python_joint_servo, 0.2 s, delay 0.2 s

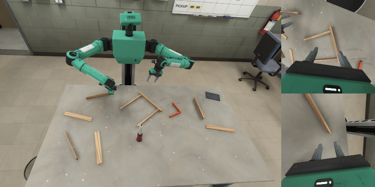R joints 99 35 -112 101 -60 84 -27, 487 -152 108, -46 3 -89, -88 9 46, 40. L joints 77 57 -60 123 98 -92 79, 481 203 248, 7 -30 -95, -20 93 -31, 70. Torso joints 564. Base. Camera 1468 -22 1127, -68 10 -73, 6 100 8
right.servo_j([1.727, 0.612, -1.962, 1.756, -1.051, 1.459, -0.469])
right.gripper.move(0.040)
left.servo_j([1.352, 0.990, -1.054, 2.151, 1.712, -1.601, 1.374])
left.gripper.move(0.070)
torso.move(0.564)
base.move(0.000, 0.000, 0.000)

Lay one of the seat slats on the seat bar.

right.servo_j([1.663, 0.609, -1.998, 1.655, -1.122, 1.635, -0.862])
left.servo_j([1.342, 0.993, -1.059, 2.155, 1.702, -1.592, 1.372])
torso.move(0.569)
